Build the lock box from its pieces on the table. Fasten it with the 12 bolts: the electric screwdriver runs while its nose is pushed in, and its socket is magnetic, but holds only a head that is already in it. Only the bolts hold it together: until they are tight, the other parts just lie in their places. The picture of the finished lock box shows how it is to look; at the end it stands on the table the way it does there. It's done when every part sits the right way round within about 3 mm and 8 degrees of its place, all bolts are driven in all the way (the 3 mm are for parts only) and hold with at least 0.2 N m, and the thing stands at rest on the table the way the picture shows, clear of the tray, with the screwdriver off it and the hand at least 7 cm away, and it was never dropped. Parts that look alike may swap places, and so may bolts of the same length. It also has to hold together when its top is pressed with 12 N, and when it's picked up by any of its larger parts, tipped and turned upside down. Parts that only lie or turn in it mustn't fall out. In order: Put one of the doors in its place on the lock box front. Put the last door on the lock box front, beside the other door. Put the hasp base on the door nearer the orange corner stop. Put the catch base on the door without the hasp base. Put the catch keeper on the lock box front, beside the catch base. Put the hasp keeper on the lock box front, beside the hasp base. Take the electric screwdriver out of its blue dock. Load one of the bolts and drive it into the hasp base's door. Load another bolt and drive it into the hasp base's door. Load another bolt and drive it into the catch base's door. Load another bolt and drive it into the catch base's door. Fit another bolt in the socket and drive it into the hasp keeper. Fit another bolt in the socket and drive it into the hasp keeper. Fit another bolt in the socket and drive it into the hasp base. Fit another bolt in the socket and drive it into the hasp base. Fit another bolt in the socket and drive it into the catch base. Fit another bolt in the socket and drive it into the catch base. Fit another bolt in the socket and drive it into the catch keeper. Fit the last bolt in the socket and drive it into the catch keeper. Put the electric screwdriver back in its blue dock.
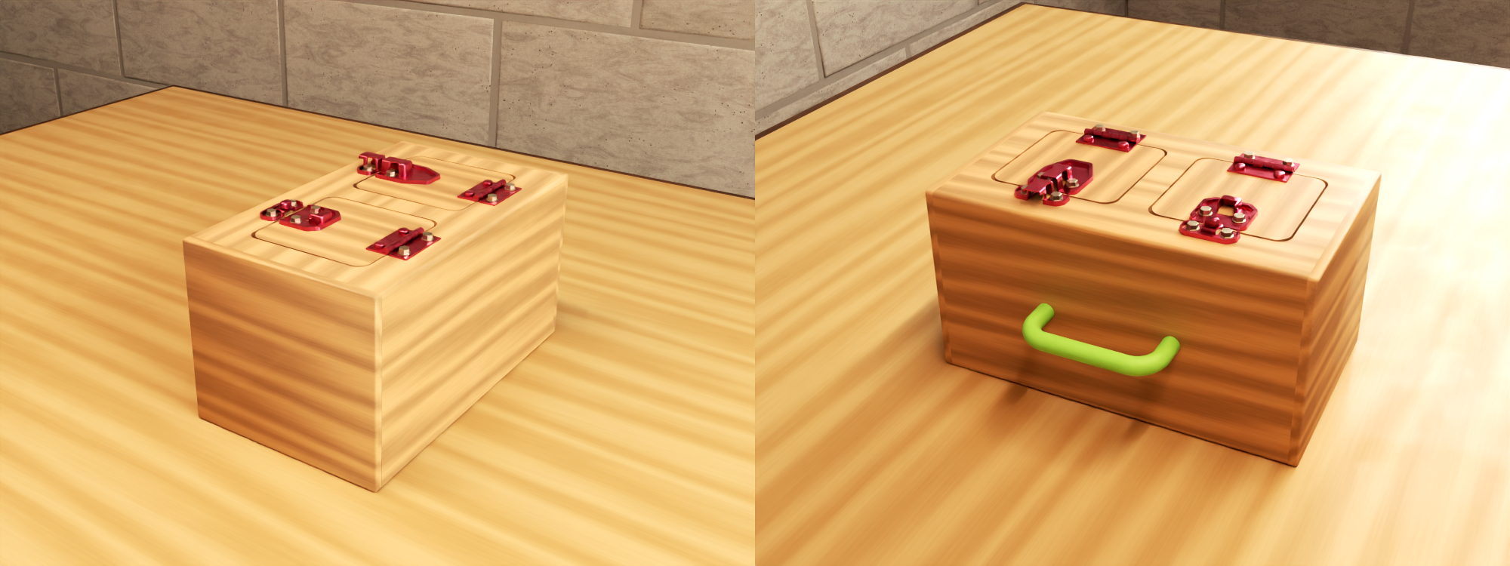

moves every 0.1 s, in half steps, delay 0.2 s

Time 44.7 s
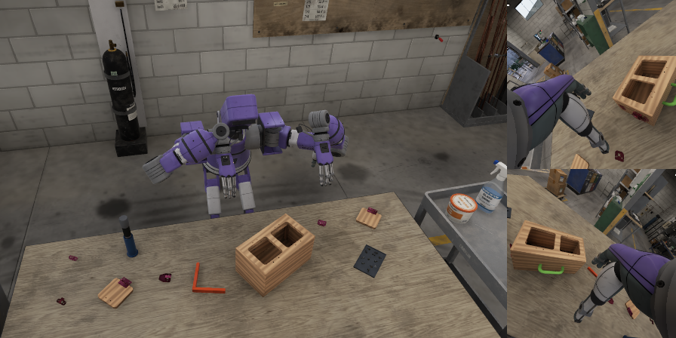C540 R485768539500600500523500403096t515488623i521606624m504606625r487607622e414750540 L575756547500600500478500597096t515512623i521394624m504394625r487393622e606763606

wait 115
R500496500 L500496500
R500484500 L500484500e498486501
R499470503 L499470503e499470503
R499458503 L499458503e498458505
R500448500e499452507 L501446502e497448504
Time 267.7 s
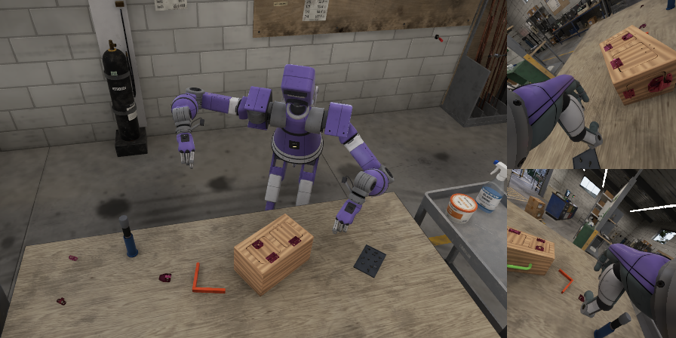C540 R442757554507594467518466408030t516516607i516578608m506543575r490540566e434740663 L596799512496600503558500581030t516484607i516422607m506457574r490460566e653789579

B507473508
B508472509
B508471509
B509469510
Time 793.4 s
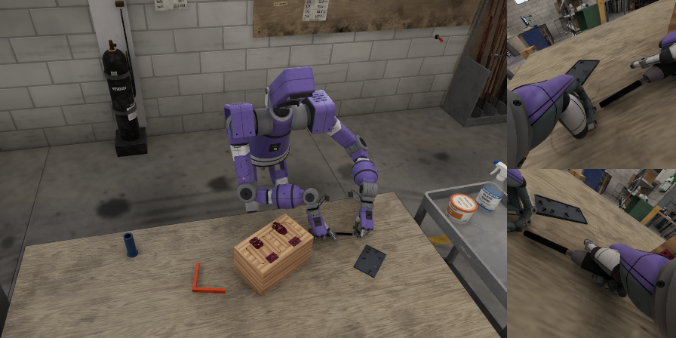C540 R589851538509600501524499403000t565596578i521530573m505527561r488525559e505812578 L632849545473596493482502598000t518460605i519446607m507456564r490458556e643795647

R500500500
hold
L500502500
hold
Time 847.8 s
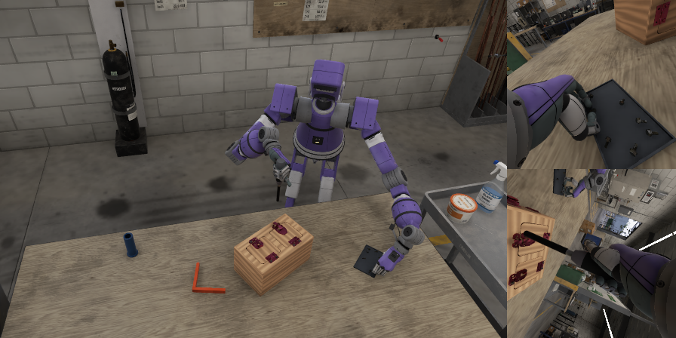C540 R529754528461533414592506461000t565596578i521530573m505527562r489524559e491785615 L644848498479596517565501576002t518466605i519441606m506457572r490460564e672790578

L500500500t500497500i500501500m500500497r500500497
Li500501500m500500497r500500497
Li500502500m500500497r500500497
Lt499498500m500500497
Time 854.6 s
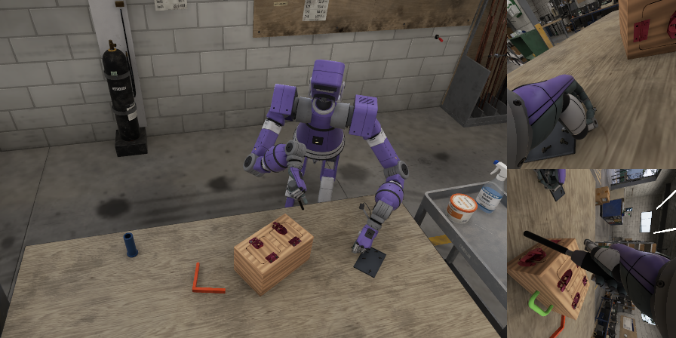C540 R546786533444571458563504422000t565596578i521530573m505527562r489524559e515797606 L622847524474596508537503593000t518460605i519446606m507455563r490458556e684802607

R532554507512528479500e508502498 L489510514
R529558506511528477500e507504501 L494510507
R527558505510526478500e507508506 L498508501
R530560508509526476500e503508505
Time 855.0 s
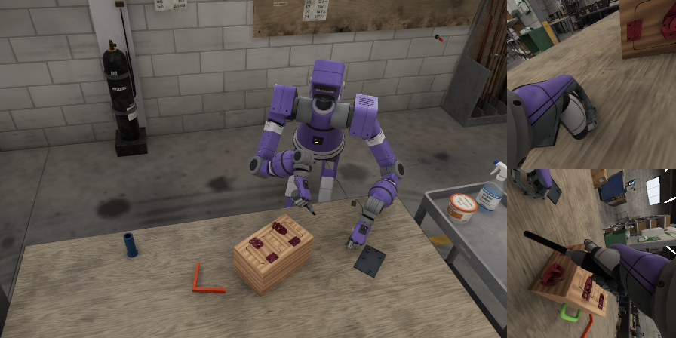C540 R553799535449583477545503411000t565596578i521530573m505527562r489524559e520800606 L619849528473596506533503594000t518460605i519446606m507455563r490458556e682804610

R528558509508528474500e501506506
R527556510506528475500e504510509
R527556510504526476500e506512513
R528556509503528474500
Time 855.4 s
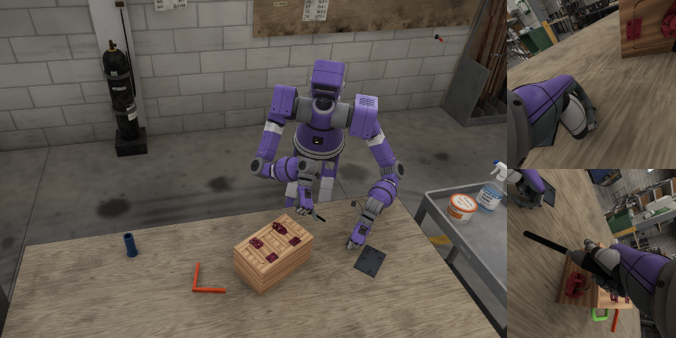C540 R560813538461592492526502404000t565596578i521530573m505527562r489524559e521801608 L619849528473596507533503594000t518460605i519446606m507455563r490458556e682804610

R527558510503528474500
R527558510502528475500
R527558510500526476500
R527558510497526475500e520528539
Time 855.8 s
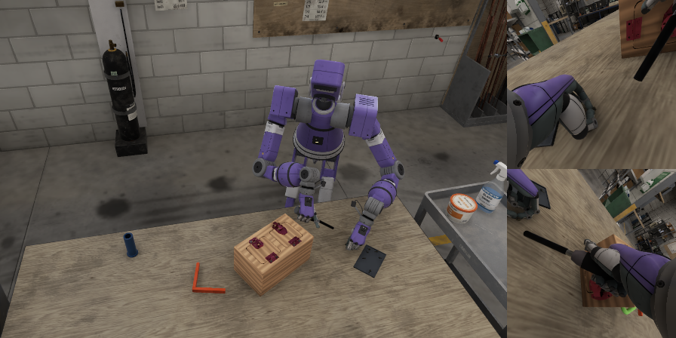C540 R566826540478598501506502400000t565596578i521530573m505527562r489524559e526807613 L619849528473596507533503594000t518460605i519446606m507455563r490458556e682804610

R529558511495528476500
R527558512494526478500
R525556511494524478500
R519548509493520481500
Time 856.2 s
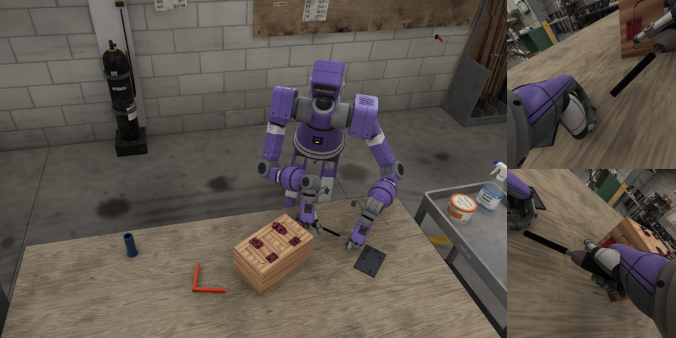C540 R573839542496600501486501401000t565596578i521530573m505527562r489524559e532813622 L619849528473596507533503594000t518460605i519446606m507455563r490458556e682804610

R514540507496514486500
R511532504497510493500
R505522502498506496500
R501512502
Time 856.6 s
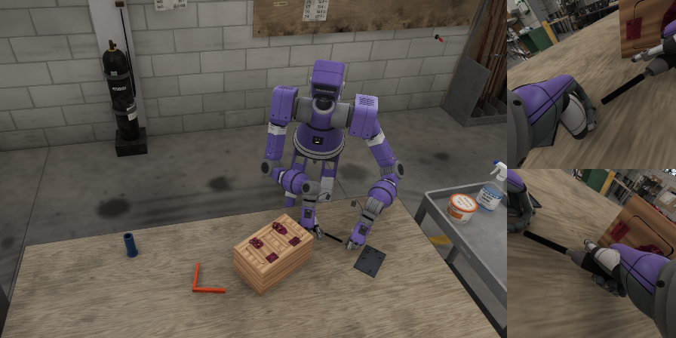C540 R577849543506600498474500404000t565596578i521530573m505527562r489524559e535816628 L619849528473596507533503594000t518460605i519446606m507455563r490458556e682804610

R498504501
R498502501498500501500
R500502500
hold
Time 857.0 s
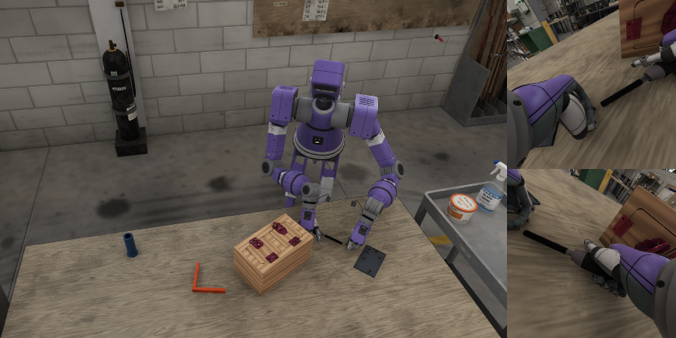C540 R577851544507600497473499404000t565596578i521530573m505527562r489524559e536817629 L619849528473596507533503594000t518460605i519446606m507455563r490458556e682804610

hold
hold
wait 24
Ri501502499m500502501r500502501
R504500500i501502498m500502500r500502500 Lt500499500i500501500
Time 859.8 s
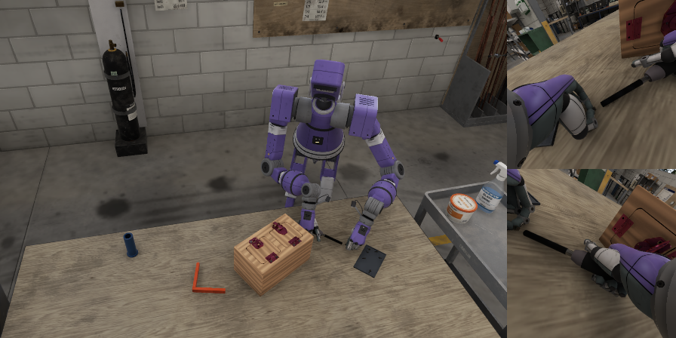C540 R577851544508600497473499404000t565596578i521530573m505527562r489524559e535817629 L619849528473596507533503594000t518460605i519446606m507455563r490458556e682804610

R507500501i501501497m500503498e499498494 Lt500501500i500499500
R509498500i500501495r500503498
R509498500
R510498498i500499492m500503496r500502490
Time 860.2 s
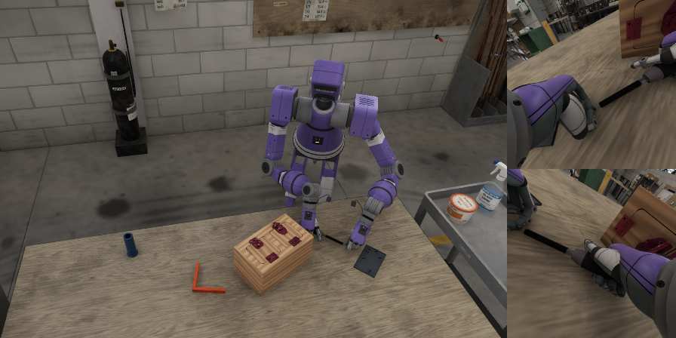C540 R578851544507600497473499404000t565596578i521531574m506528563r489525561e535817629 L619849528473596507533503594000t518460605i519445607m507455563r490458556e682804610

R510498498
R507498497 Li500501500
hold
R504500498
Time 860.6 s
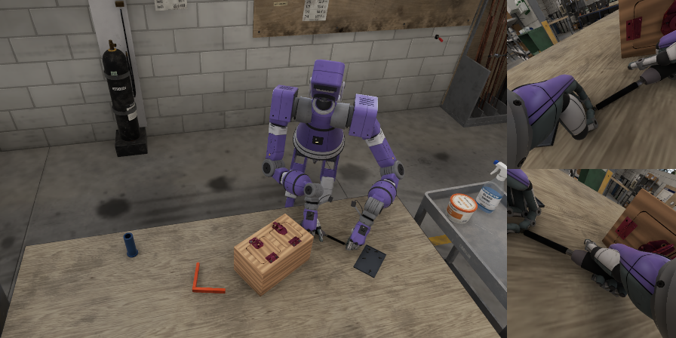C540 R580851543507600497473499404000t565596578i521530572m506527561r489524558e537816628 L619849528473596507533503594000t518461604i519445607m507455563r490458556e682804610

R505500497 Lt500500502i500501501m500501511r500502510
R507498497 Lt499497502i500503501
R507498497 Lt500502502i500499501
R508500498m499504498 Lt500498499i500502498m499499502r500500501
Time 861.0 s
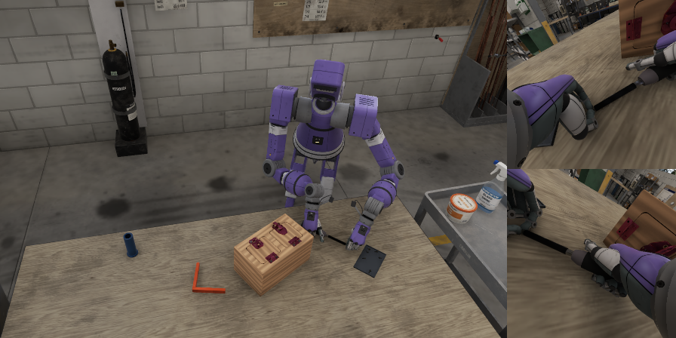C540 R581851543507600497473499404000t565596578i521530572m506527561r489524558e538816627 L619849528473596506533503594000t518460605i519446608m507457571r490460564e682804610

R511500499 L498504501t501497498i501504497m500500499r500500498
R514498498 Li501504498m500500498
R515498493 Lt501496499i501505499m500500498
R515498495 Li501505498m500500498r500499499
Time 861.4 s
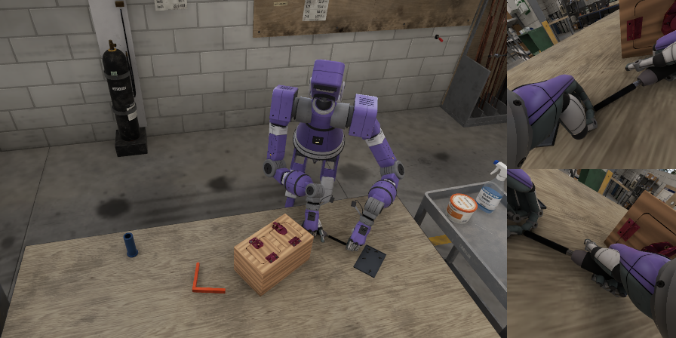C540 R582851543508600497473499404000t565596578i521530572m506527561r489524558e539816627 L619849528473596506533503594000t517460605i519446607m507457573r490460564e682804610

R514500498 Lt502495498i501506497m500500498r500499498
hold
Lt501496498i501505497
R504498500 Lt500499500i500502500r500500501
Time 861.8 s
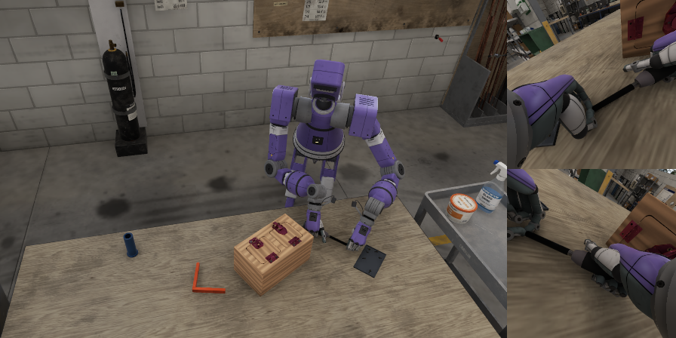C540 R583851542508600497472499404000t564596578i521530572m506527561r489524558e540816626 L620849528474596506533503594000t517459605i519446607m507456570r490459562e682804610

R501498502 Lt500501500i500499500m500500501
R495500503 Lt500502500i500498500
R489500505 Lt500503500i500497500
R485498507 Lt500503500i500497500
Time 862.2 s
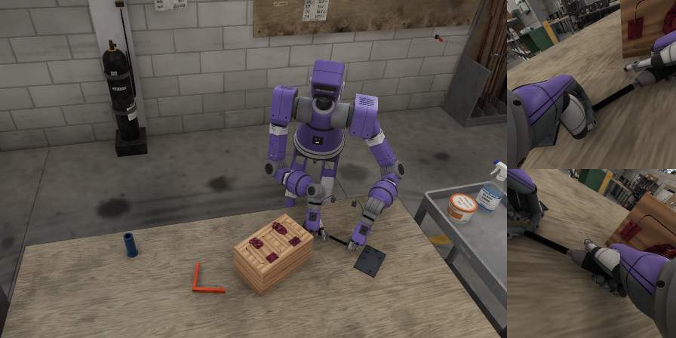C540 R582851542508600497473499404000t565596578i521530572m506527561r489524558e539816627 L619849528473596506533503594000t517460605i519445608m507456571r490459563e682804610

R481496507 Lt500504501i500496501
R483496506
R485496505 Lt500503501i499497501
R490496502 Lt500503501
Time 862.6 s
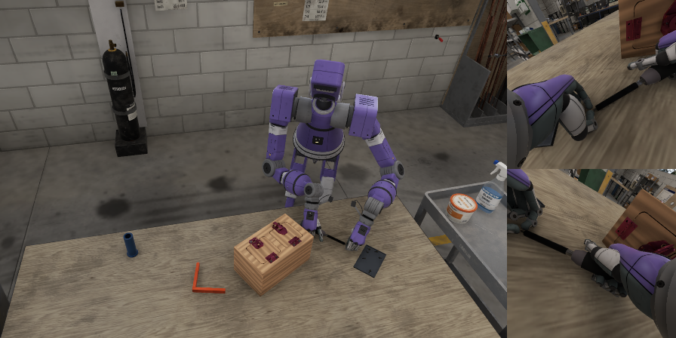C540 R579851544507600497473499404000t565596578i521530572m506527561r489524558e537817629 L619849528473596506533503594000t517463605i519442607m507456571r490459563e682804610

hold
hold
hold
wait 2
Li500499501
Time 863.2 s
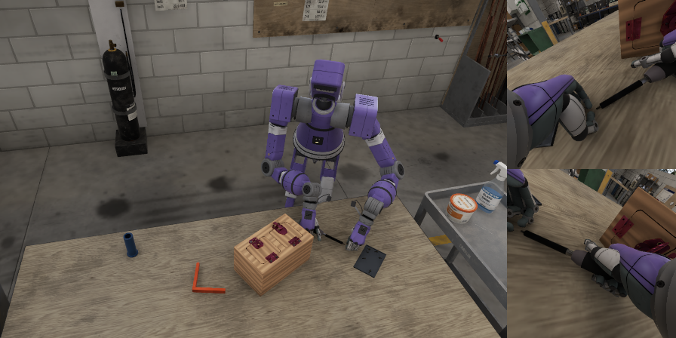C540 R578850544507600497473499404000t565596578i521530572m506527561r489524558e536817629 L619849528473596506533503594001t517465605i519441608m507456571r490459563e682804610

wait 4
Lt499501501
hold
hold
hold
Lt499500501
hold
Li500500501
hold
hold
hold
Li501500500
hold
hold
Lt499500500
hold
hold
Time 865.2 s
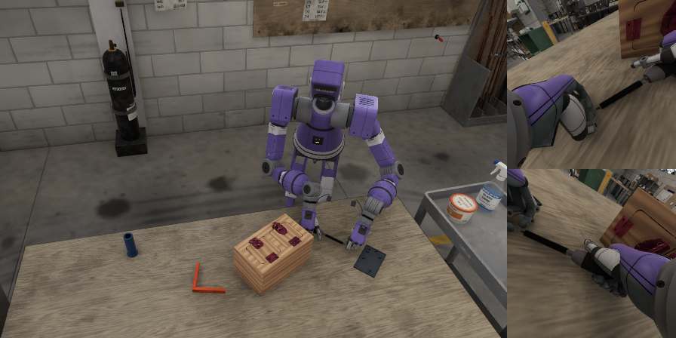C540 R578850544507600497473499404000t565596578i521530572m506527561r489524558e536817629 L619849529473596507533503594000t517464605i519441608m507456571r490459563e682804610

Li499500500
Li499500499
hold
Lt500501500
hold
hold
hold
Lt500500501
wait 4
R498498501 Lt500505502i500496501m500500501r500501501
R496494502 L500498500i499496501m500500502r500501502
R492488502500498500500 L502492499t500506502i499497500m500500502
R487476501502494504500 L508486498m500500502
R482462499502488508500 L516482492t501501500r500500501
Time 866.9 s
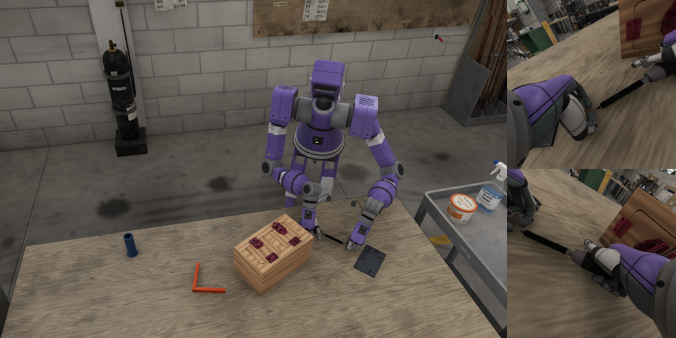C540 R577850544507600497473499404000t565596578i521530572m506527561r489524558e535817629 L619849529473596507533503594006t517468606i518438608m507456573r490460565e682804610

R480450496503482512500e471484471 L531480486
R481440491504478514500 L547478478t500499499
R485432487504472518500 L562480471
R487428486505470520500 L573484466502500499500
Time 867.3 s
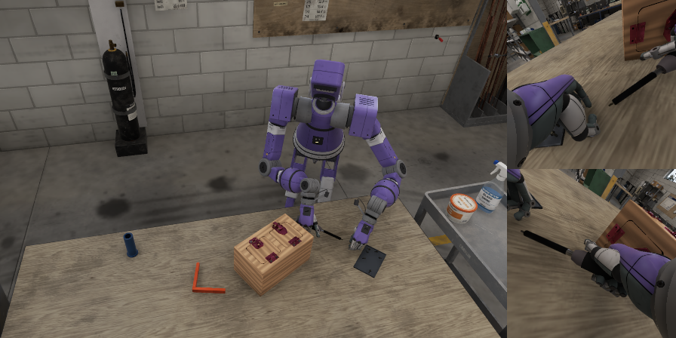C540 R573841544500600499484499401000t565596578i521530572m506527561r489524558e530814624 L624845526473596507533503594008t518470607i518437608m507457574r490460566e686800609

R489424485503468521500 L583486461
R489426485500470520500e473460446 L585488460
R489426485500470520500e460448442 L584488463
R487424486499468521500 L579490466
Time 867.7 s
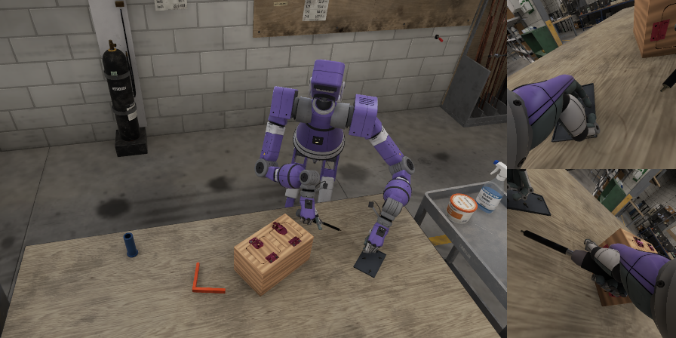C540 R570826541485599499507500400000t565596578i521530572m506527561r489524558e525807613 L640841519474596508533502594007t517469606i518437608m507457574r490460566e692793605

R487426486499468521500 L565492470502500499500
R487426486497470521500 L551492476
R487426486496470520500e476452463 L534494484
R486424489493470519500 L523496492
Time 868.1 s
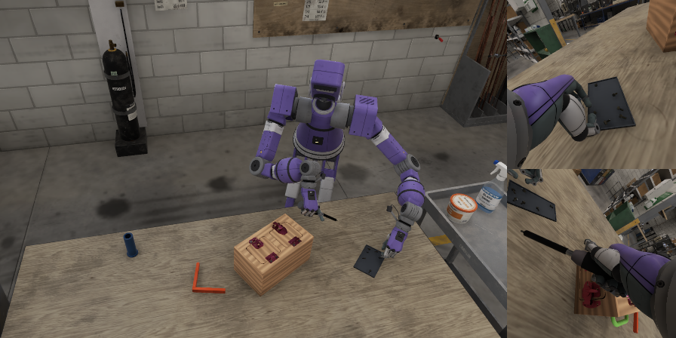C540 R566810538470595492530501405000t565596578i521530572m506527561r489524558e519796603 L656839512474596508534501594007t517469606i518437608m507457574r490460566e694789602

R486426489493470519500
R485428487491468518500 L502500499
R483430488491468518500
R480434485490470516500
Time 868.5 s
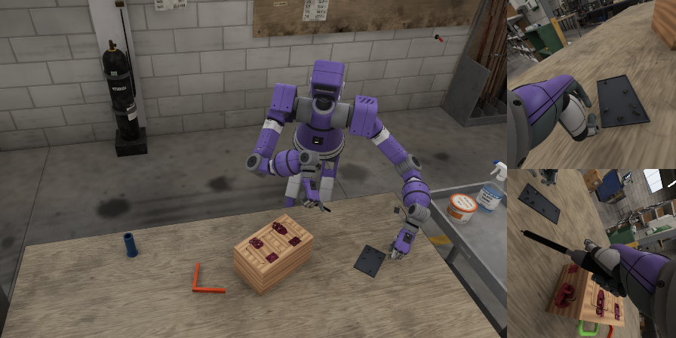C540 R563794535459589479551503414000t565596578i521530572m506527561r489524558e514786597 L660839510474596508534501594007t517469606i518437608m507457574r490460566e694789601

R474440477488470517500
R467452471487470515500
R458462467487470515500
R449468462486470513500e461488520
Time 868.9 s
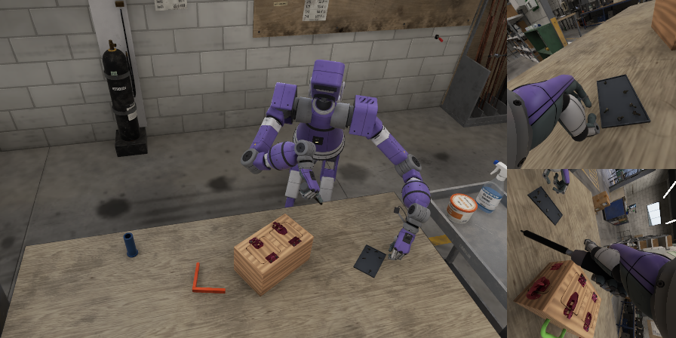C540 R558780530455580461569504428000t565596578i521530572m506527561r489524558e507778596 L660839510474596508533501594007t517469606i518437608m507457574r490460566e694789601

R447474458485468511500
R447476456484468512500
R444474455481470511500
R446474455482470508500
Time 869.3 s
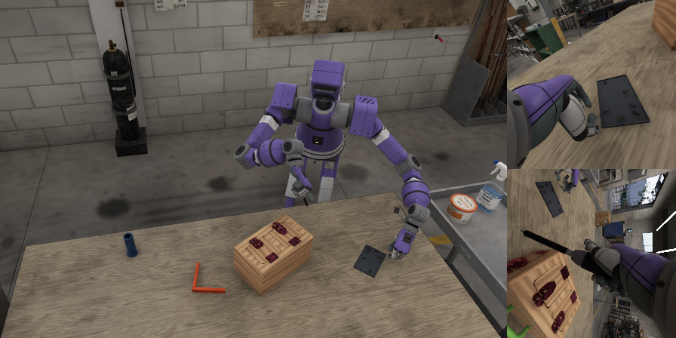C540 R547773520458570442584505446000t565596578i521530572m506527561r489524558e498775600 L660839510474596508533501594007t517469606i518437608m507457574r490460566e694789601

R446474455482468508500
R444476455480468509500
R442480456481468507500
R444486455480468505500
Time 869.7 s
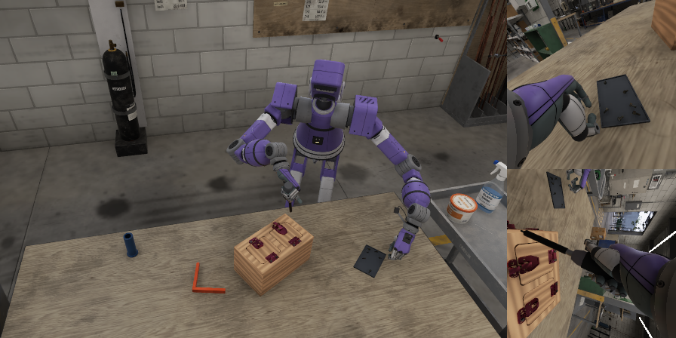C540 R536767510469558425594506466000t565596578i521530572m506527561r489524558e491772605 L660839510474596508533501594007t517469606i518437608m507457574r490460566e694789601

R441490455480468505500
R440498453480470505500
R445502457479472503500
R454508462481474502500
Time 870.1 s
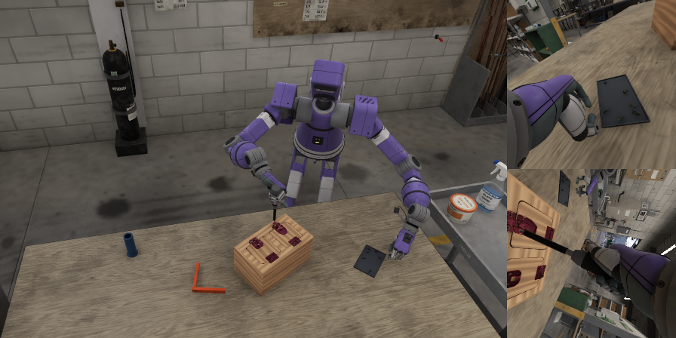C540 R524764499486545412599506488000t565596578i521530572m506527561r489524558e490770606 L660839510474596508533501594007t517469606i518437608m507457574r490460566e694789601

R466510470487480501500
R477510480492488502500
R487508491496494500500
R496506497
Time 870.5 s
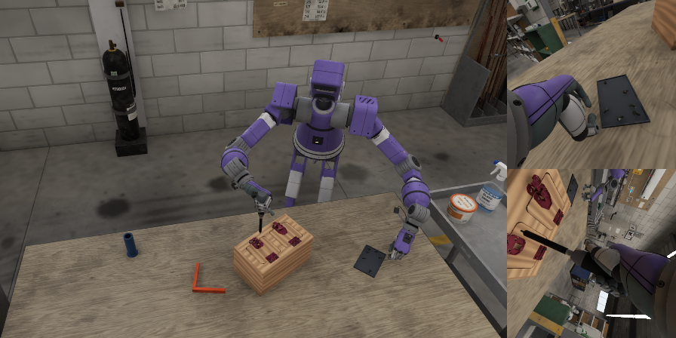C540 R515766491502534406600506504000t565596578i521530572m506527561r489524558e493770602 L660839510474596508533501594007t517469606i518437608m507457574r490460566e694789601

hold
R501500502
hold
hold
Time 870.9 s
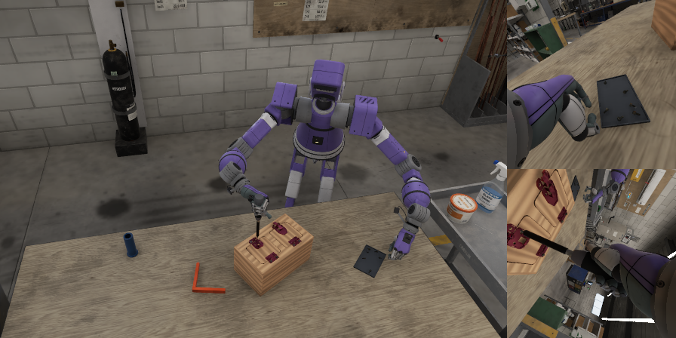C540 R514767490504532405600506506000t565596578i521530572m506527561r489524558e494770601 L660839510474596508533501594007t517469606i518437608m507457574r490460566e694789601

hold
hold
hold
hold
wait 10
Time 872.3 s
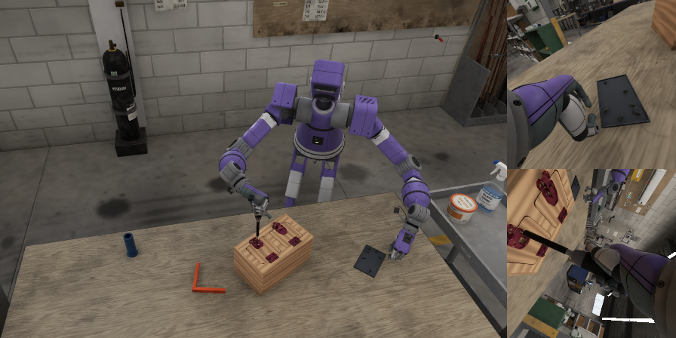C540 R514767490503532405600506506000t565596578i521530572m506527561r489524558e494770601 L660839510474596508533501594007t517469606i518437608m507457574r490460566e694789601

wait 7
R496500500
R492502502
R492502502
R492504502
R496506502
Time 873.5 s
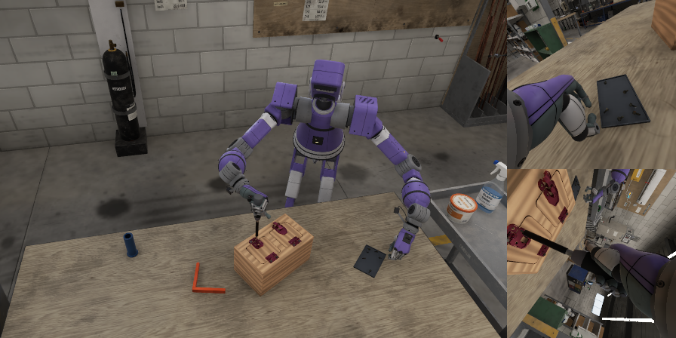C540 R513768490503532405600506506000t565596578i521530572m506527561r489524558e494770602 L660839510474596508533501594007t517469606i518437608m507457574r490460566e694789601

R498508501
R500508500
R500508500
R501506502
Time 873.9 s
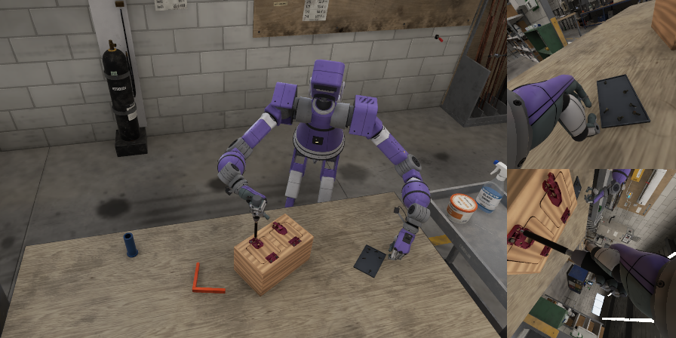C540 R512769490503532405600506506000t565596578i521530572m506527561r489524558e494771602 L660839510474596508533501594007t517469606i518437608m507457574r490460566e694789601

R501504502
hold
R500504500
R500504500
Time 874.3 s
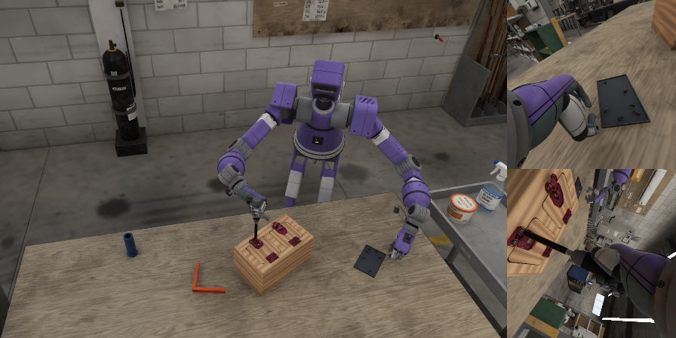C540 R512770490503532405600506506000t565596578i521530572m506527561r489524558e494772602 L660839510474596508533501594007t517469606i518437608m507457574r490460566e694789601

R501504502
R501502502
R498504501
R498504501
